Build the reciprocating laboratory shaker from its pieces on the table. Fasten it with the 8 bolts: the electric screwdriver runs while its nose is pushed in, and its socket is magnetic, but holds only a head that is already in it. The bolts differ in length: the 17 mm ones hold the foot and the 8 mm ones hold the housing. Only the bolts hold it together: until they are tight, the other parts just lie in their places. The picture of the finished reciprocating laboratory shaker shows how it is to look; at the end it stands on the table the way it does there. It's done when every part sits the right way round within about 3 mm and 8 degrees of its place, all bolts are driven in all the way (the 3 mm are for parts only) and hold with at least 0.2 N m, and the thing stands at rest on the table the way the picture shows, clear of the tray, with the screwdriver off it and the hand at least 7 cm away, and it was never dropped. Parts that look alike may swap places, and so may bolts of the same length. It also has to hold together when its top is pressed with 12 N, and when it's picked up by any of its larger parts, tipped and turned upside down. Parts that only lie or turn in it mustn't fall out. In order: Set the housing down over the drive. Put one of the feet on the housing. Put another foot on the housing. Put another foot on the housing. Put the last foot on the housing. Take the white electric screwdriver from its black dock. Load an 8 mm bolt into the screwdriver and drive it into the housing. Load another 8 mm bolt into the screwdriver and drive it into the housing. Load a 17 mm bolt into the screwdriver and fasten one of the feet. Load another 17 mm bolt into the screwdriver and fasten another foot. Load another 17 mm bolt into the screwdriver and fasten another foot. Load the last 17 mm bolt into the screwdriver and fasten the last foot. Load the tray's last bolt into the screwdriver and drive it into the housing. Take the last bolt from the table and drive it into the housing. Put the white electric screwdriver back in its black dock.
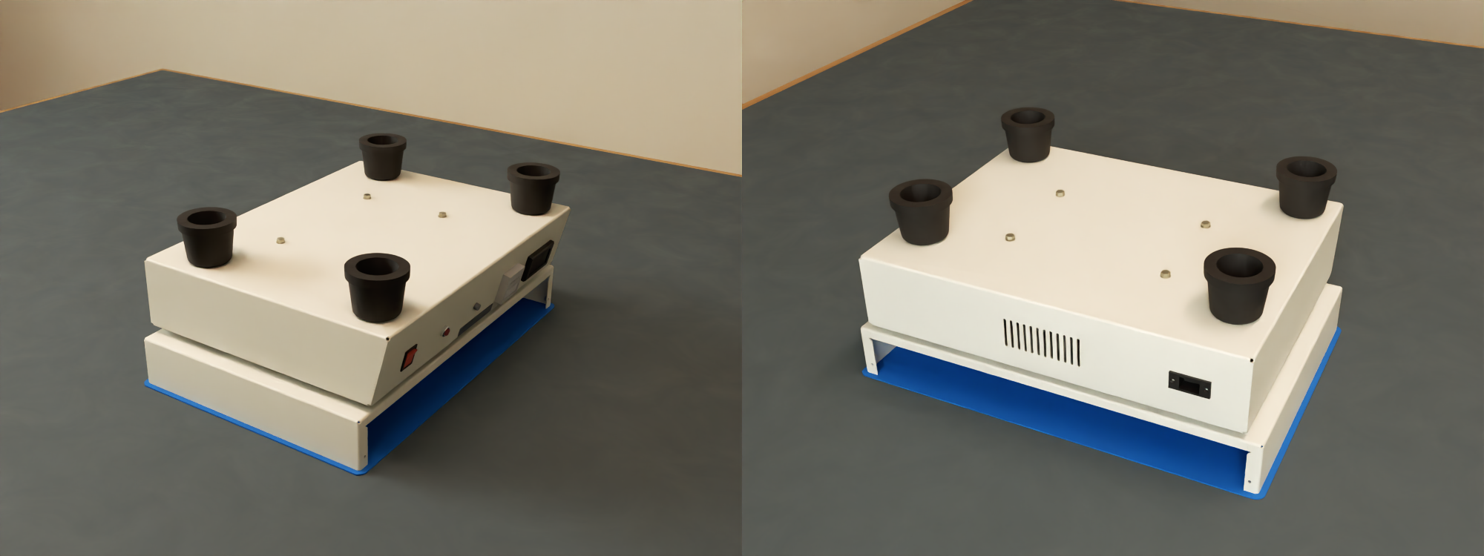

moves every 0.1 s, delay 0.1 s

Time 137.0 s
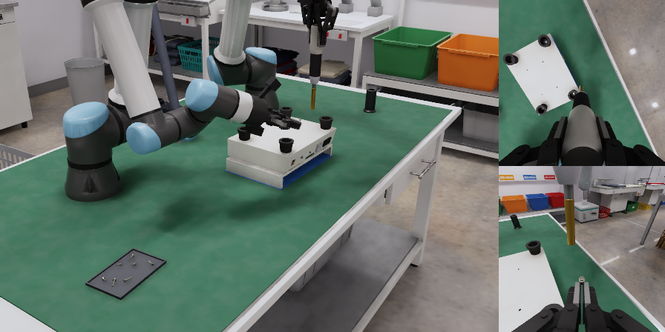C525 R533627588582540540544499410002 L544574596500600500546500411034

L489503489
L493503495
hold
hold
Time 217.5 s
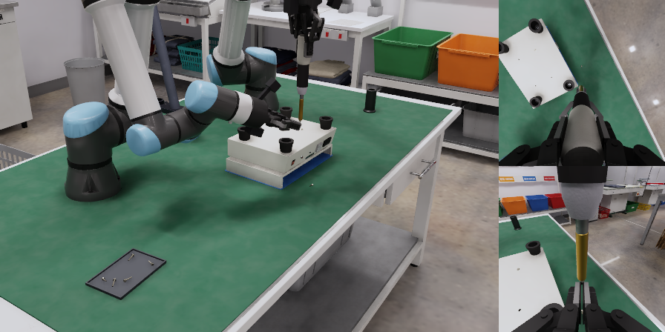C525 R533628588582540540544500410002 L536578589501600500544499410034

hold
hold
hold
hold
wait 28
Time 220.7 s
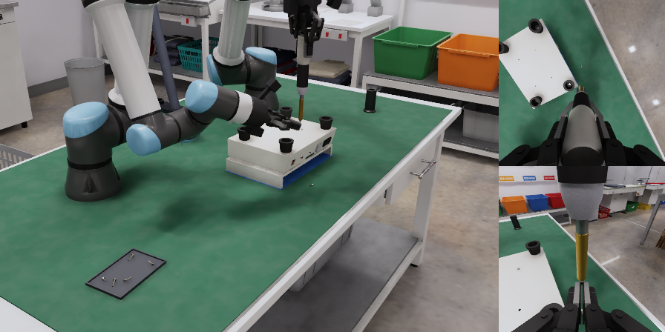C525 R533628588582540540544500410002 L536579589501600500544500410034

L499500499
hold
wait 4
L500500500500502501500
L501501500500505501500
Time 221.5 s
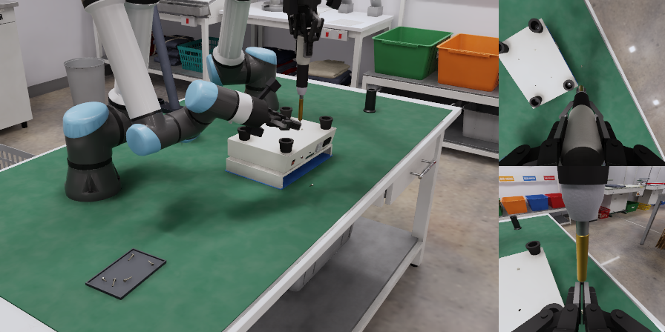C525 R533628588582540540544500410002 L536579589501600500544500410034

L502501500500508501500
L501501501500509500500
L500501502500509500500
L499500502500510500500
